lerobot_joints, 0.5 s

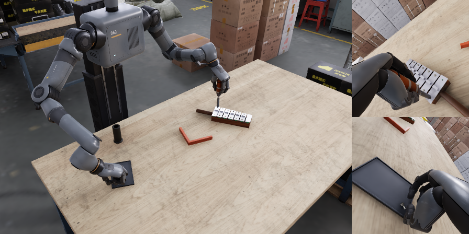R joints 4 54 -10 82 92 -63 -67, 493 -422 22, 1 3 -100, 55 83 3, 3, tips 17 33 107, 25 60 109, 6 44 75, -13 41 67. L joints -3 32 -8 123 20 -79 23, 508 296 157, -3 0 -100, -100 0 3, 21, tips 16 -26 123, 25 -63 125, 6 -65 125, -14 -43 56. Torso joints 703. Base. Camera 1246 -891 991, -53 60 -59, 75 66 -1
{"right_j1.pos": 4.4, "right_j2.pos": 54.5, "right_j3.pos": -10.1, "right_j4.pos": 82.0, "right_j5.pos": 91.6, "right_j6.pos": -62.8, "right_j7.pos": -67.4, "right_grip.pos": 3, "right_thumb_x.pos": 17.4, "right_thumb_y.pos": 32.6, "right_thumb_z.pos": 107.4, "right_index_x.pos": 25.1, "right_index_y.pos": 60.2, "right_index_z.pos": 109.2, "right_middle_x.pos": 5.6, "right_middle_y.pos": 43.8, "right_middle_z.pos": 75.0, "right_ring_x.pos": -13.1, "right_ring_y.pos": 40.7, "right_ring_z.pos": 66.6, "left_j1.pos": -2.7, "left_j2.pos": 32.4, "left_j3.pos": -8.2, "left_j4.pos": 123.5, "left_j5.pos": 19.9, "left_j6.pos": -78.9, "left_j7.pos": 23.0, "left_grip.pos": 22, "left_thumb_x.pos": 15.9, "left_thumb_y.pos": -26.2, "left_thumb_z.pos": 123.4, "left_index_x.pos": 25.0, "left_index_y.pos": -63.0, "left_index_z.pos": 125.0, "left_middle_x.pos": 5.6, "left_middle_y.pos": -64.6, "left_middle_z.pos": 124.9, "left_ring_x.pos": -13.6, "left_ring_y.pos": -42.8, "left_ring_z.pos": 56.2, "t1.pos": 703.5, "forward.pos": 0.0, "left.pos": 0.0, "turn_left.pos": 0.0}

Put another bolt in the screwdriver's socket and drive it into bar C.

{"right_j1.pos": 4.5, "right_j2.pos": 54.4, "right_j3.pos": -10.2, "right_j4.pos": 81.9, "right_j5.pos": 91.6, "right_j6.pos": -62.8, "right_j7.pos": -67.3, "right_grip.pos": 3, "right_thumb_x.pos": 17.5, "right_thumb_y.pos": 33.0, "right_thumb_z.pos": 108.1, "right_index_x.pos": 25.3, "right_index_y.pos": 60.5, "right_index_z.pos": 109.3, "right_middle_x.pos": 5.6, "right_middle_y.pos": 43.8, "right_middle_z.pos": 75.1, "right_ring_x.pos": -13.2, "right_ring_y.pos": 40.7, "right_ring_z.pos": 66.7, "left_j1.pos": -2.8, "left_j2.pos": 32.4, "left_j3.pos": -8.4, "left_j4.pos": 122.9, "left_j5.pos": 19.8, "left_j6.pos": -78.4, "left_j7.pos": 22.9, "left_grip.pos": 6, "left_thumb_x.pos": 20.9, "left_thumb_y.pos": -60.2, "left_thumb_z.pos": 109.4, "left_index_x.pos": 23.9, "left_index_y.pos": -47.9, "left_index_z.pos": 119.7, "left_middle_x.pos": 5.6, "left_middle_y.pos": -47.5, "left_middle_z.pos": 117.0, "left_ring_x.pos": -13.4, "left_ring_y.pos": -42.3, "left_ring_z.pos": 56.3, "t1.pos": 703.5, "forward.pos": 0.0, "left.pos": 0.0, "turn_left.pos": 0.0}
